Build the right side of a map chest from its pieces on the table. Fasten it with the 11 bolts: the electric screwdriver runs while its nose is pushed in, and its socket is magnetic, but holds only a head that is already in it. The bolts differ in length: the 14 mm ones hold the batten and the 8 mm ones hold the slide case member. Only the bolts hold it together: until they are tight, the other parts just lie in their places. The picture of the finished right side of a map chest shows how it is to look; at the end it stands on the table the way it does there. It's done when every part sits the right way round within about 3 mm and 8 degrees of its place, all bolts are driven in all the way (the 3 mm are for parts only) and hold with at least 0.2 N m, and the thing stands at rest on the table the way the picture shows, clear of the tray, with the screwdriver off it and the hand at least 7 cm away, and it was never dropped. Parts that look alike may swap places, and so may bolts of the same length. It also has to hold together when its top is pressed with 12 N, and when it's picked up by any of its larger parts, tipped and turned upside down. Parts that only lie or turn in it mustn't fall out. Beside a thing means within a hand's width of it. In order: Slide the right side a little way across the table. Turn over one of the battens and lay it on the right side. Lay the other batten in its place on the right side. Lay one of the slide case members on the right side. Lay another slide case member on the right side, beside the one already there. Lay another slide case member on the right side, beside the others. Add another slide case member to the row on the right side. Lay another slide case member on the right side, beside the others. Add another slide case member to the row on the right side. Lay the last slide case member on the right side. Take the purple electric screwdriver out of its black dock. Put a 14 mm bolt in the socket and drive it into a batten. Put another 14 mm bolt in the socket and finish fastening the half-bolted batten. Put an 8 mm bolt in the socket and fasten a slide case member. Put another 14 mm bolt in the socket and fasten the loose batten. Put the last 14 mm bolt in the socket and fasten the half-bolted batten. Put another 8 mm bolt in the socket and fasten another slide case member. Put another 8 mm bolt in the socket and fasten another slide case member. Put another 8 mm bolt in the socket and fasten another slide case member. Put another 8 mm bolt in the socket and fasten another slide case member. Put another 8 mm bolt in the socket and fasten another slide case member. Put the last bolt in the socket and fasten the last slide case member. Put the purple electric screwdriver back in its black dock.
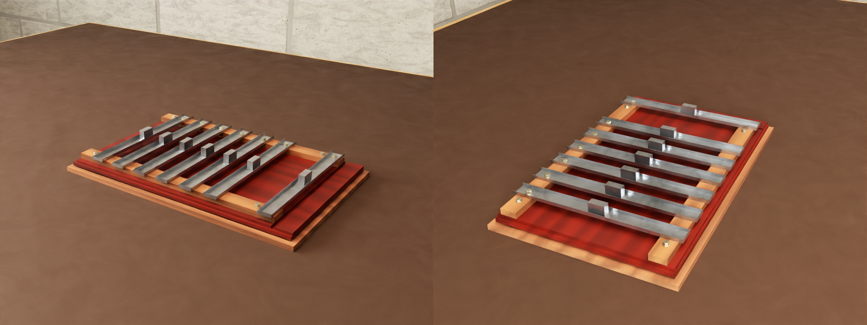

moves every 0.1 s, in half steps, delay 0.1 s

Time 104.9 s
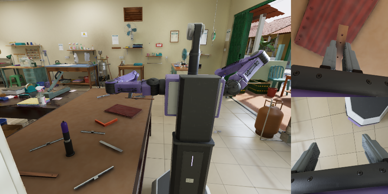C519 R662604543496591458400500509094e687517493 L461611568479598504521501598018e439564491

L498502486500568500500
L501502486500568500500
L502502484500570500500
L502504484500570500500
L502504484500570500500
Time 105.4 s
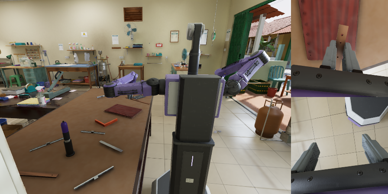C519 R662604543496591458400500509094e687517493 L460612565483598514566501575018e439567482

L502504484498568499500
L502504484498568499500
L502506484498570499500
L502506484501570498500
L500508483501570498500
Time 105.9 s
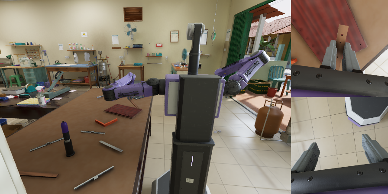C519 R662604543496591458400500509094e687517493 L461613562492598520594501533018e440570473

L502508481500568500500e507500465
L502508481500568500500
L503508480500570500500
L503510480500570500500
L503510480500570500500
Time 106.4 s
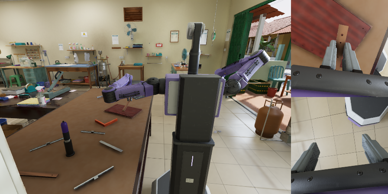C519 R662604543496591458400500509094e687517494 L461614559503598521598500483018e441571466

L503510480500570500500
L503510480500570500500
L503510480498570499500
L503512480498568499500
L501512478500568500500
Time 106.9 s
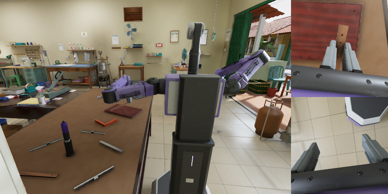C519 R662604543496591458400500509094e687517494 L462617554514598517577500436018e442570462

L501514478500568500500
L500514477500570500500
L501514478499570502500
L500514477499570502500
L500514477500570500500
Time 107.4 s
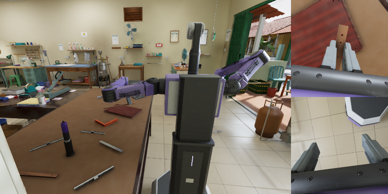C519 R662604543496591458400500509094e687517494 L462620550520598508536500407018e442568462

L500514477500570500500
L500516477500570500500
L500516477499570502500
L497518478499568502500
L497514480500562500500
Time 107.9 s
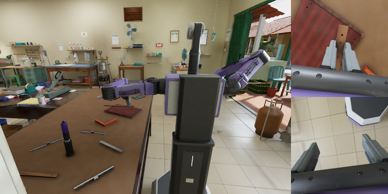C519 R662604543496591458400500509094e687517494 L462623545521598497486500401018e442565463

L496512482500554500500
L497508488500540500500
L499504492500526500500
L500502497500514500500
hold
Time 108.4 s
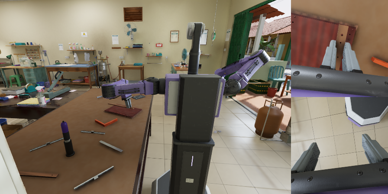C519 R662604543496591458400500509094e687517494 L462625542519598490455500411018e441563464

hold
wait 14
L500502497
L496510492
L491522486498500499500
L484538478
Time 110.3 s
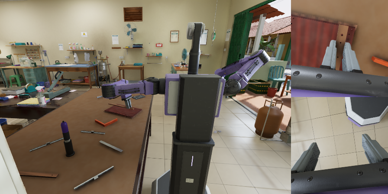C519 R662604543496591458400500509094e687517494 L462626541519598490453500412018e441563464

L481550473
L482554474498500499500
L487550480
L493540490
L496532495
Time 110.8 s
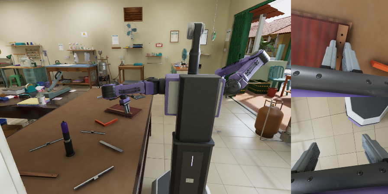C519 R662604543496591458400500509094e687517494 L458636537520597489453500412018e442563461

L498520499
L500512500
L500506500
L500506500
L497506500
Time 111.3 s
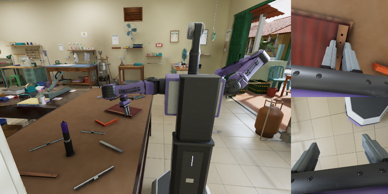C519 R662604543496591458400500509094e687517494 L458640536520597489453500412018e442564461

L496504499
hold
L498504496
L501504496
L504504495
L505504496
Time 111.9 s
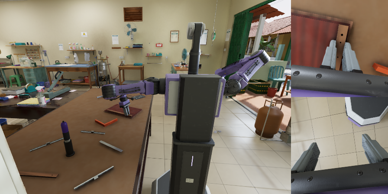C519 R662604543496591458400500509094e688517494 L458640536520597489453500412018e442564461

L506504499
L503502502
L504502505
L501502506
L498504503
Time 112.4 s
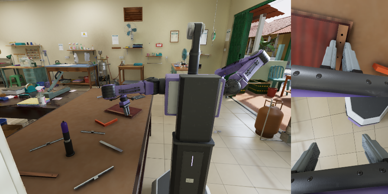C519 R662604543496591458400500509094e687517494 L458640536520597489453499412018e442564462

L496504502
L494504498
L495504496
L496504495
L498504496500498500500
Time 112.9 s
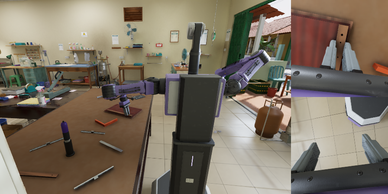C519 R663604543496591458400500509094e688517494 L458640536520597489453500412018e442564461

L500504500500496500500
hold
L500506500498494499500
hold
hold
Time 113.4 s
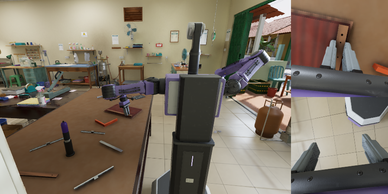C519 R662604543496591458400500509094e687517494 L458640536520597490453500412018e442564461

L501506498498500499500
L501506498497502500500
L502506501497504500500
L502506501500506500500
hold
L500506500500502500500
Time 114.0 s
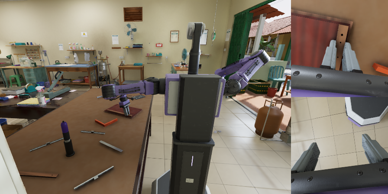C519 R662604543496591458400500509094e687517494 L458640536520597489453500412018e442564462

L501506498500500500500
L501506498500496500500e500494497
hold
hold
hold
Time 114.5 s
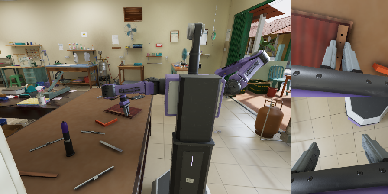C519 R662604543496591458400500509094e687517494 L458640536520597489453500412018e442563462

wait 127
L501504498
L501502498
L501500498500500500516
L501498498
hold
L498492499
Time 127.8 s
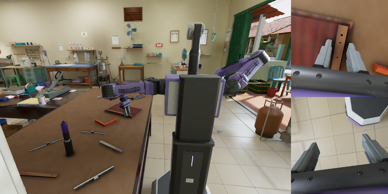C519 R662604543496591458400500509094e687517493 L458640536520597489453500412034e442563461

L498484499
L496468499500498500500
L493452500500496500500
L482440494499488502500
L465432486500478503500
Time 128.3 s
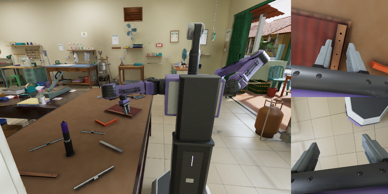C519 R662604543496591458400500509094e687517493 L458636536520597490454500411034e443563460

L439432474499464504500
L415432466501450506500
L397436460501438506500
L387438457501430508540
L381442455501426508540
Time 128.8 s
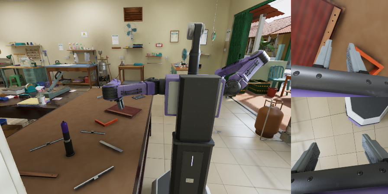C519 R662604543496591458400500509094e687517494 L445621531519598496480500402034e446561450

L377446454498424509540
L373450452498424509519
L370454449496424509500
L370458447496424509500
L373462446494424508500
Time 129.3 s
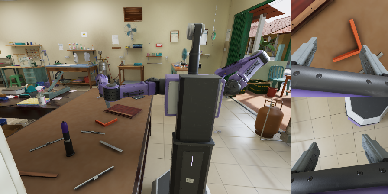C519 R662604543496591458400500509094e687517493 L418610521513599505534500406094e450560444

L373466446494424508500
L370470447494424508500
L367474447492424507500
L367478447492424507500
L371482448491424506500
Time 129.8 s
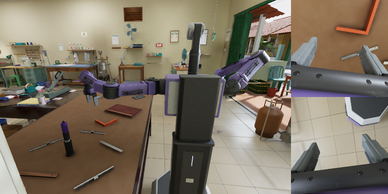C519 R662604543496591458400500509094e687517493 L391602509506600506579499439094e448557448

L379486451491428506500
L397492457491436506500
L418494466492450504500
L445498476495466504500
L470500487
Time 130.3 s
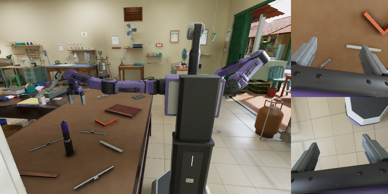C519 R662604543496591458400500509094e687517493 L367599499502600502599498485094e442555463

L486500495498494503500
hold
L498500499
hold
L500500500500500500500
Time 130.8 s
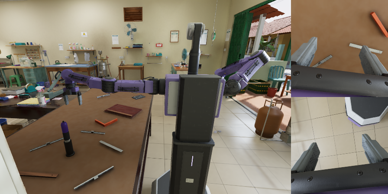C519 R662604543496591458400500509094e687517493 L363599497501600500600499492093e441554467

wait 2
L500500500
hold
B494500502
R498500503 L499500494 B483500505
R495498504500498500500 L496500482500498500500 B468500509
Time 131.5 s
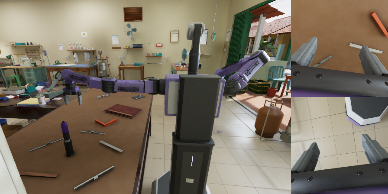C519 R662604543496590458400500509094e687517493 L363599497501600500600499492093e441554467

R489496502 L495500466502496501500 B455500512
R486496502503496500500 L493500462 B444499516
R485498506503496500500 L494500465502496501500 B437499518
R488500509500496500500 L496498472501496498500 B434499519
B436499517
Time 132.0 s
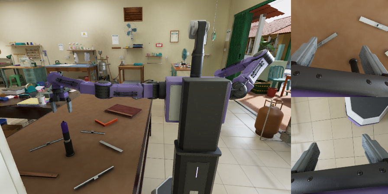C519 R654604525499591458400500502094e682517478 L359599460500600500600500499093e439554436

R499500504 L501498496 B441499517
R503500500 L501500506 B450499514
R507500498500502500500 L502500517499502502500 B461500510
R511502496 L503500525 B476500506
R515502496500504500500 L505500536499504502500 B488500502
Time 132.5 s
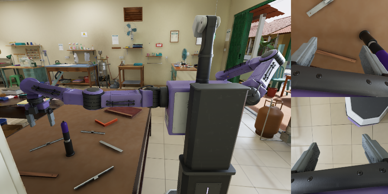C519 R648603502502591458400500496094e678517457 L357599419501600501600499506093e439554402

R515504496 L504498538498504499500 B489500498
R516504492499506502500 L504500541498506499500 B478500493
R516500482500506500500 L503500532500506500500 B463500489
R518494473 L504498521 B450501486
R517494475501504498500 L506498519503504500500 B441501483
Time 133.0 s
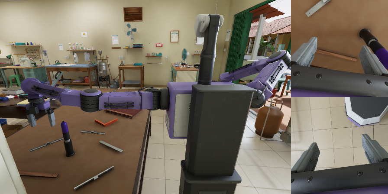C519 R652604490499590457400500501094e681517442 L358600420501600499600499501093e438555395

R514498485500504500500 L505498526 B436501482
R509502494 L503500522500504500500 B435501483
R504500498 L502502514 B438501482
B445501484
R499500502 L499500494500498500500 B455501488
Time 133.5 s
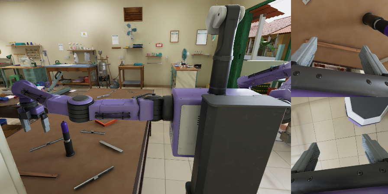C519 R659604447496591458401500510094e684517394 L359599404501600500600499491093e436555369

R493502510500498500500e501504506 L496500489 B468500492
R490502517500496500500 L493500482498496499500 B483500496
R487502520 L492500477
R488502519500496500500 L496500479500496500500
R492502514 L498500483
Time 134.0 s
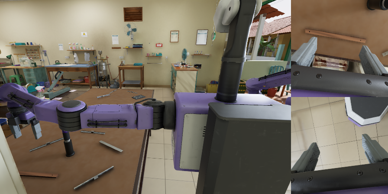C519 R658603435496591458401500510094e683517385 L358599393501600501600499491093e435555362

R495500504500498500500 L498500486
R497498500 L498500489
hold
hold
hold
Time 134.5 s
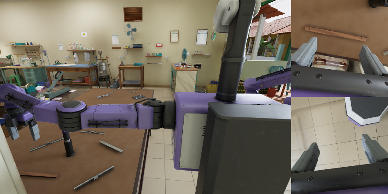C519 R657604436496591458400500509094e682517387 L358599391501600501600499492093e436555361

hold
hold
hold
hold
hold
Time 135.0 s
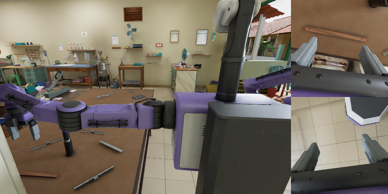C519 R657604437496591458400500509094e682517387 L358599391501600501600499492093e436555361

hold
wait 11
L498502499500496500460
L494506498503488500460
L487516498507474500460
L475530496513452502482
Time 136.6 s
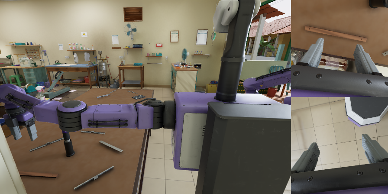C519 R657604437496591458400500509094e682517387 L358600391501600501600499494054e436555361

L465544496518432506500
L456558492521414508500
L451566488523406510500
L448572483523400512500
L445576483522400517500
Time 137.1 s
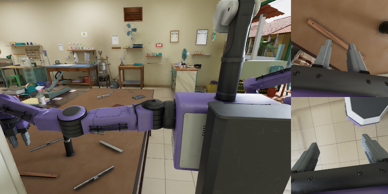C519 R657604437496591458400500509094e682517387 L351609390494599512591501542036e435562362

L443580482519398522500
L444584481515400524500
L449586481512406524500
L456584482510418523500
L465576486507436518500
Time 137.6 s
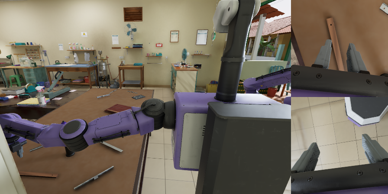C519 R657604437496591458400500509094e682517387 L340626385470595511540501592036e437574359

L476566489505456514500
L486548495502476507500
L495532496
L498516499
L500508497
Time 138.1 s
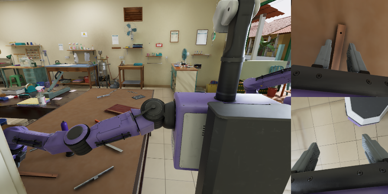C519 R657604437496591458400500509094e682517387 L335640383460592504509500600036e438581363

hold
hold
L500500500
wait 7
L500502500
L502506501
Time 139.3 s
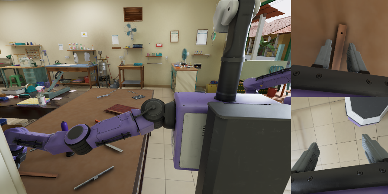C519 R657604437496591458400500509094e682517387 L335641383460592504509500600036e438581364

L502508501
L502510501499500502500
L500510500
L500510500
L500508500
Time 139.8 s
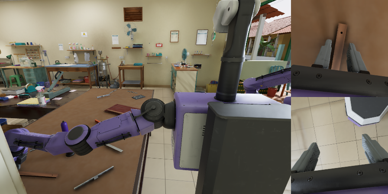C519 R657604437496591458400500509094e682517387 L335642383459591503509500600036e438582364

L500508500
L500506500
hold
L500500500
hold
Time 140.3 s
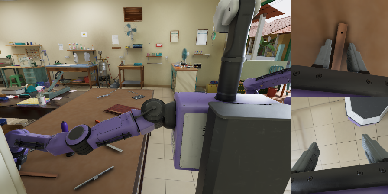C519 R657604437496591458400500509094e682517387 L335643383459591503509500600035e438582364

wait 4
L500498500
hold
L500496500
hold
L501498498500500500464
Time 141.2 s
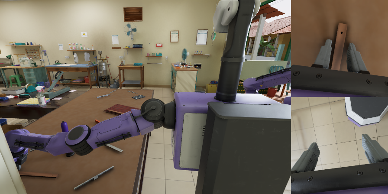C519 R657604437496591458400500509094e682517387 L335643383459591503509501600036e438582364

hold
hold
L500500500
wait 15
L500496500
L500488500
L500476500
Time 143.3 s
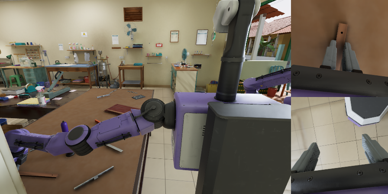C519 R657604437496591458400500509094e682517387 L335643383459591503509501600018e438582364

L500458500
L497442500
L499436502
L499440502
L502456501
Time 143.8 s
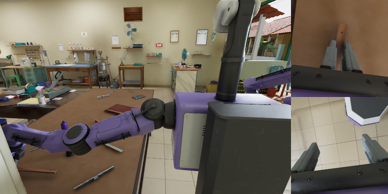C519 R657604437496591458400500509094e682517387 L334634383459591503509500600018e438579361

L502472501
hold
hold
hold
hold
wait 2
